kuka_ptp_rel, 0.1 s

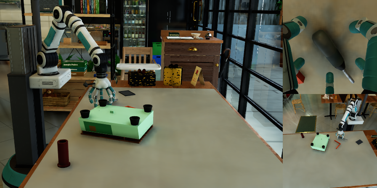R joints 39 27 105 3 48 -108, 471 -319 41, 2 4 -100, 40 92 4, 118, tips 0 -73 147, 61 -19 146, 37 52 147, -38 52 146, -60 -20 147. Torso joints 534. Base. Camera 712 -2054 573, -1 96 -27, 100 1 2

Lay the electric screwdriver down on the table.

PTP_REL {A1 0.00, A2 -1.54, A3 -0.39, A4 -0.09, A5 1.93, A6 0.14}
GRIP(116.0)
SET_thumb({thumb_x 0.0, thumb_y 1.1, thumb_z 0.1})
